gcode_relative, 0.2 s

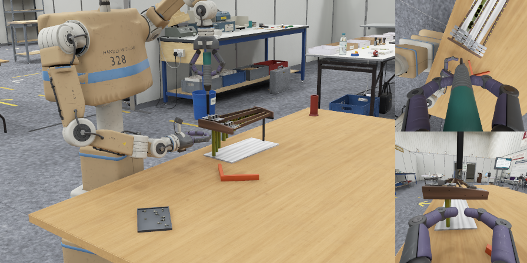R 354 104 121, 42 91 1, 91 -42 0, 9, tips 0 -13 130, 0 13 130. L 355 123 333, 0 0 -100, 97 22 0, 24, tips 0 22 130, 0 -19 130. Base. Camera 1088 -1554 640, -40 87 -27, 91 41 -3

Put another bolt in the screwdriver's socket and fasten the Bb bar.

T1 G91 G1 X-0.5 Y-0.7 Z24.6 A-5.8 B0.8 C-2.5 S9.6
T2 G91 G1 X3.5 Y22.1 Z1.3 A0.3 B0.4 C12.7 S8.9
